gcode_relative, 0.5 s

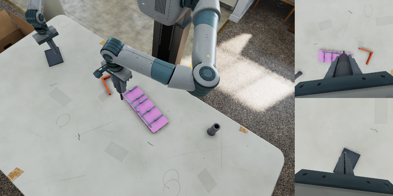R 544 -454 72, 0 12 -99, 98 -19 -2, 2. L 571 127 260, -1 0 -100, 0 -100 0, 37. Base. Camera 890 501 1056, -39 -26 -88, -60 80 3

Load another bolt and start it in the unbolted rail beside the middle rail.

T1 G91 G1 X5.6 Y117.6 Z9.1 A14.8 B-0.9 C2.3 S0.0
T2 G91 G1 X0.0 Y0.0 Z0.0 A0.0 B0.0 C0.0 S0.4
